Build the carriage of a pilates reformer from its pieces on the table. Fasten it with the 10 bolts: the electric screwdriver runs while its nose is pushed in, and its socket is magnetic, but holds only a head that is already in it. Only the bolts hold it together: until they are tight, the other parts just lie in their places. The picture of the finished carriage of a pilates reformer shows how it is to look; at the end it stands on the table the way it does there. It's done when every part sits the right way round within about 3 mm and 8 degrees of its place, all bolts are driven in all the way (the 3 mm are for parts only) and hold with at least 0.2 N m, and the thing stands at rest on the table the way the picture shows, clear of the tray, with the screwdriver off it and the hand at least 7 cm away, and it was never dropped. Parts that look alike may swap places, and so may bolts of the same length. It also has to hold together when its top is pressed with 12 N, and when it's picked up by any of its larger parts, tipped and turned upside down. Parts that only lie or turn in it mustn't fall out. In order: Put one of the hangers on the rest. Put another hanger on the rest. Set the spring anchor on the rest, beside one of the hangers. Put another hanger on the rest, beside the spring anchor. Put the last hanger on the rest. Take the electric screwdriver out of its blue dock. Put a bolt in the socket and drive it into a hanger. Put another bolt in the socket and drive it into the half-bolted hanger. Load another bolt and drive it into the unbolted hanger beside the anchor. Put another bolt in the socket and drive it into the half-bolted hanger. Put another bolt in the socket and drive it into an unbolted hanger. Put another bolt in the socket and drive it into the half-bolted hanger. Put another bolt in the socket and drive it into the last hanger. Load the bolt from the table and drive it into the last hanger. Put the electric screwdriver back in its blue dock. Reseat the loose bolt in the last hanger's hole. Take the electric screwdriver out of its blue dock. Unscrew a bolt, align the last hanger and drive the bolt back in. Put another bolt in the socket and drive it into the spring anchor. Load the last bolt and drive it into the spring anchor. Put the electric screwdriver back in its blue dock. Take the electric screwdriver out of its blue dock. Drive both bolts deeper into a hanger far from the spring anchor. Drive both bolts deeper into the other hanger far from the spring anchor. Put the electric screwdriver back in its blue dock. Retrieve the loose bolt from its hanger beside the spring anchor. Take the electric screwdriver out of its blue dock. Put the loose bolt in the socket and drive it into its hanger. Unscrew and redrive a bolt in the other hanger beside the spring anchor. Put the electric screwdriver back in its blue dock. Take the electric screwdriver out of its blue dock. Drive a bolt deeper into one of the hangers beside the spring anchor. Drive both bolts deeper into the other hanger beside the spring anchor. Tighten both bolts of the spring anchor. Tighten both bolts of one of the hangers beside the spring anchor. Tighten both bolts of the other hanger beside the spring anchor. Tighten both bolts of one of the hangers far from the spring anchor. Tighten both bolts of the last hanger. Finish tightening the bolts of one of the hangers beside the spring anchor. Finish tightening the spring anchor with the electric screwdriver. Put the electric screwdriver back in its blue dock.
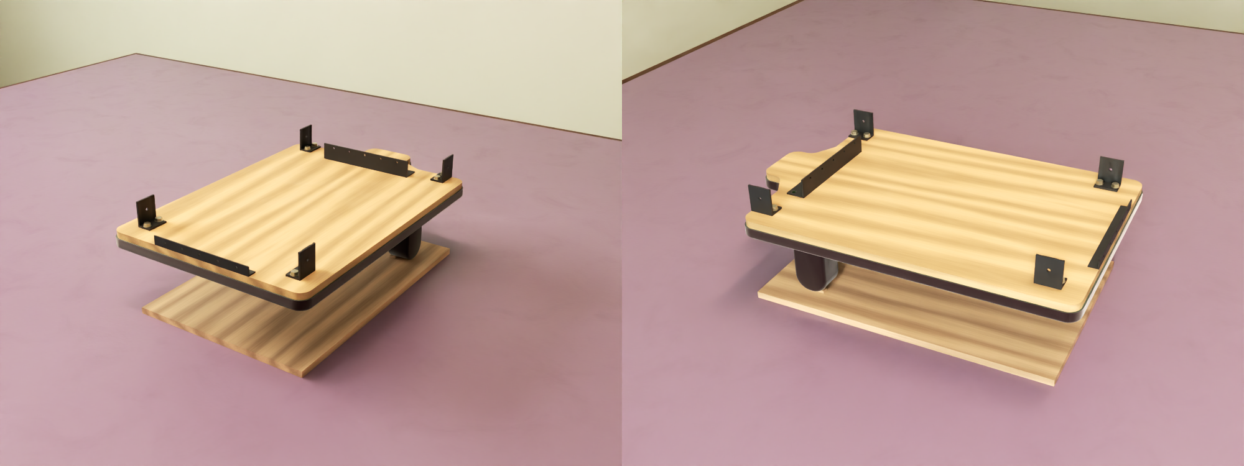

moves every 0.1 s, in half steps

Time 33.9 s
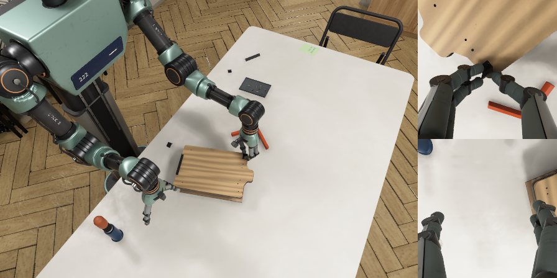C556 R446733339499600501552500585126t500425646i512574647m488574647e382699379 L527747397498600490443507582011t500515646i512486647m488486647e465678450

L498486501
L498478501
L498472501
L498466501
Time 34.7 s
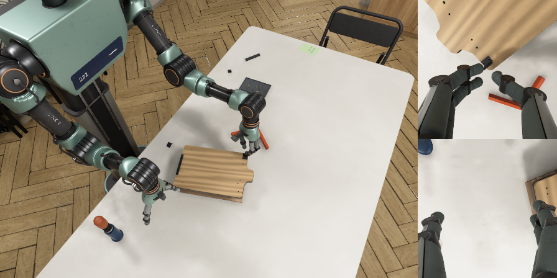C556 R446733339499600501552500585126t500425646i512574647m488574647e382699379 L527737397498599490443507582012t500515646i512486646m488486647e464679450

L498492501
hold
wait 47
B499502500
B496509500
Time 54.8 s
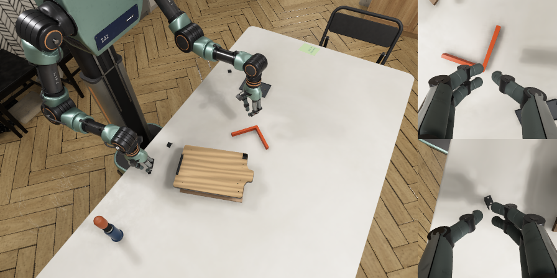C556 R419758390506600505598494482012t500485645i512514647m488513647e345699424 L534737445498600490443507582012t500515646i512486646m488486647e471679498

R492496503503580498500
R496498501503556498500
R496498501502534499500
R498498501499516498500
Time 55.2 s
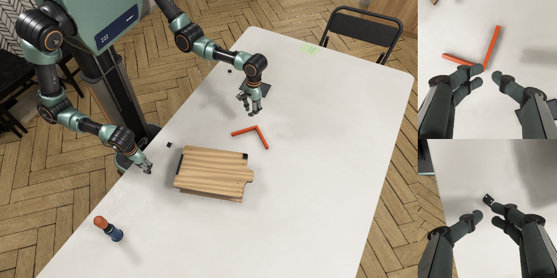C556 R418758389509600503586494449012t500485645i512514647m488513647e342698424 L534737445498600490443507582012t500515646i512486646m488486647e471679498

hold
R500498503500500500500
hold
hold
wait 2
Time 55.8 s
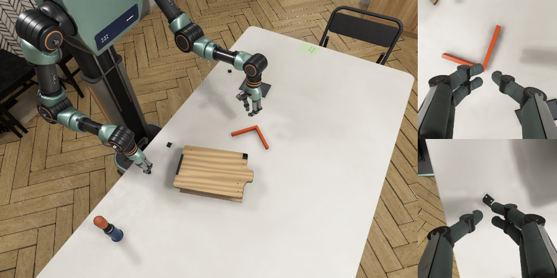C556 R418758390509600503585494448012t500485645i512514647m488513647e342698424 L534736445498600490443507582012t500515646i512486646m488486647e471679498

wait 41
R498500501
R498508501
R498518501
R500528503
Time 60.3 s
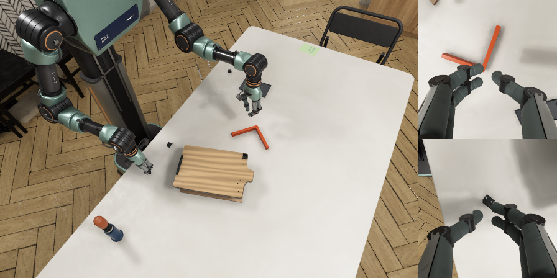C556 R418761390509600503586494449012t500485645i512514647m488513647e343698424 L534736445498600490443507582012t500515646i512486646m488486647e471679498

R498532501499500498500
R500528500
R498522501
R500514503
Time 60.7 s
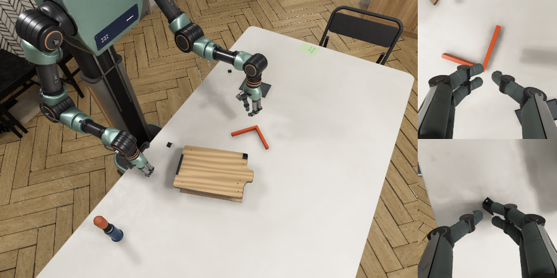C556 R418767389510599503586493449012t500485645i512514647m488514647e344699426 L534736445498600490443507582012t500515646i512486646m488486647e471679498

R498508501
hold
hold
Rt500502500i500498500m500498500
Rt500505500i500495500m500495500
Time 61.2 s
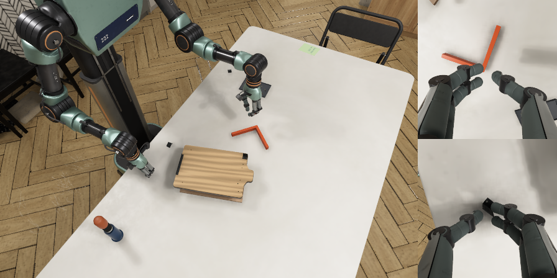C556 R418767389510599503585493449010t500486645i512513647m488513647e344699426 L534737445498600490443507582012t500515646i512486646m488486647e471679498

Ri500495500m500495500
Rt500505500i500495500m500495500
Rt500505500i500494500m500494500
Rt500505500
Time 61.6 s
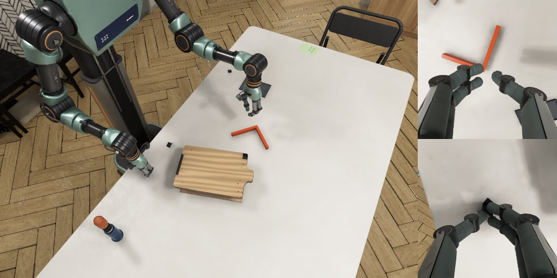C556 R418767389510599503585493449000t500492645i512507647m488507647e344699426 L534737445498600490443507582012t500515646i512486646m488486647e471679498

Rt500502499i500498499m500498499
Rt500503499i500497499m500497499
Ri500497499
hold
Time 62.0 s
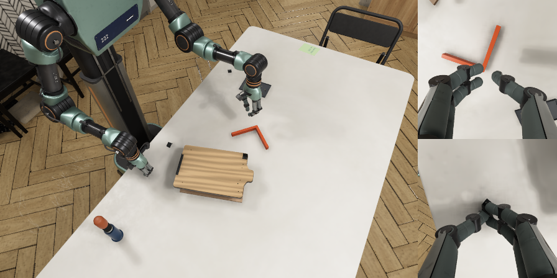C556 R418767389510599503585493449000t500494645i512505647m488504646e344699426 L534736445498600490443507582012t500515646i512486646m488486647e471679498

hold
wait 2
R500496503
R500494503
R500488503
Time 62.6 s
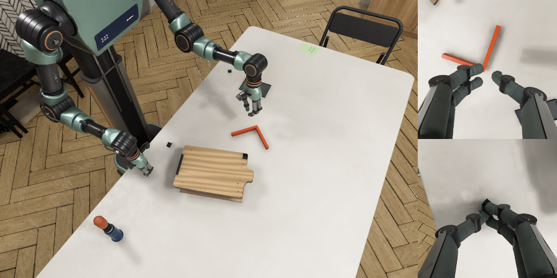C556 R418767390510599503585493449000t500493645i512505647m488504646e344699426 L534737445498600490443507582012t500515646i512486646m488486647e471679498

R500482503
R500472503
R498464501
R497462500
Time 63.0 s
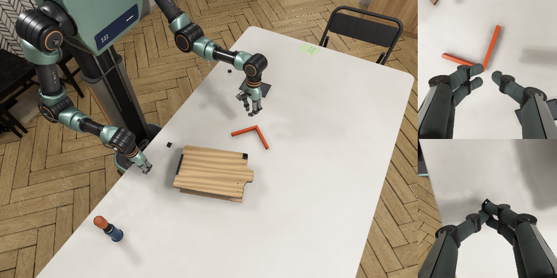C556 R418761390510599503585493449000t500493645i512505647m488504646e343698425 L534737445498600490443507582012t500515646i512486646m488486647e471679498

R498464501
R498474501
hold
hold
hold
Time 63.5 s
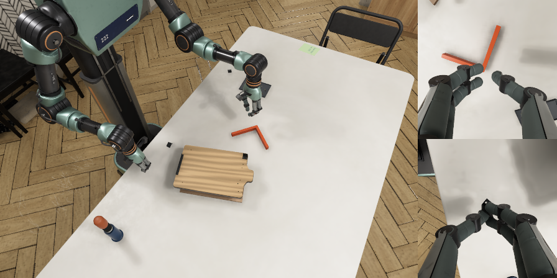C556 R418757390510599503585493449000t500493645i512505647m488504646e341698424 L534736445498600490443507582012t500515646i512486646m488486647e471679498

hold
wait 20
R503494498500496500500
R511490492500490500500
R529480479498480501500
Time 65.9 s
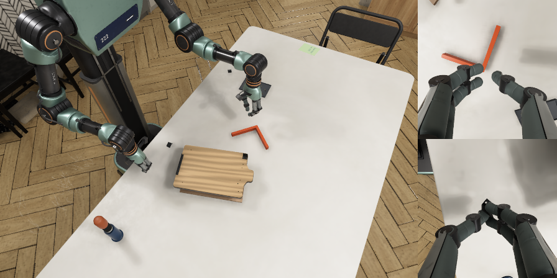C556 R420756388510599503588493453000t500493645i512505647m488504646e343698423 L534736445498600490443507582012t500515646i512486646m488486647e471679498

R545470467500468503500
R565454457500456503500
R576442451500450503500
R582428449498444501500
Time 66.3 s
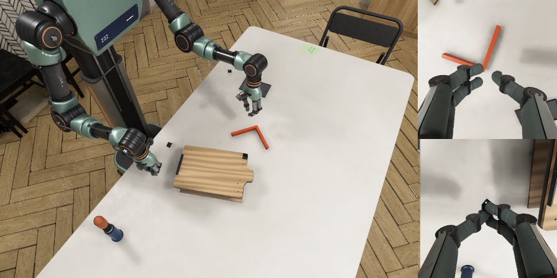C556 R433747379506600506598495482000t500494645i512505647m488504646e358700415 L534737445498600490443507582012t500515646i512486646m488486647e471679498

R577424456498444501500
R576432459500442500500
R574450463503444500500
R572476467504444499500
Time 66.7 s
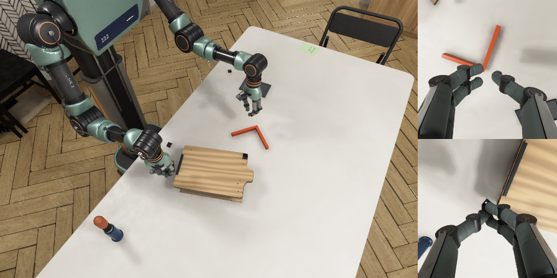C556 R449735370503600509597495522000t500494645i512505647m488504646e379697407 L534736445499600490443507582012t500515646i512486646m488486647e471679498

R570498470503446498500
R555520480502456499500
R539526486500466497500
R521526495500480497500
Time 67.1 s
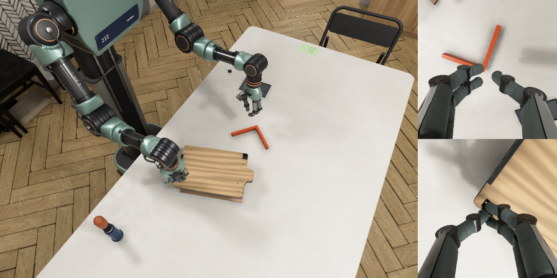C556 R460739366501599512587493549000t500494645i512505647m488504646e393692404 L534737445498600490443507582012t500515646i512486646m488486647e471679498

R507518500
R500510503500498500500
hold
hold
R500498500499500498500
